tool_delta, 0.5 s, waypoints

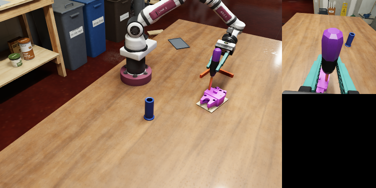R 322 587 963, -53 48 -70, -80 0 61, 32. Camera 1528, 0 61 79, 100 0 0

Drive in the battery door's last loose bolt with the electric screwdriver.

R495500504500497501468
